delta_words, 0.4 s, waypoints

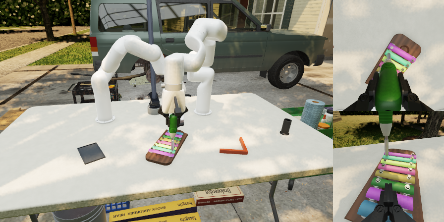R 42 555 988, -11 33 -94, -99 0 12, 0. L 29 417 823, 0 100 -1, -99 0 -17, 35. Camera 1360, 0 41 91, 100 0 0

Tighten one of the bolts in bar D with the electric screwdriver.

R down 6 away 1 tipaway 1 L right 2 down 1 away 1 tipaway 0 close 35
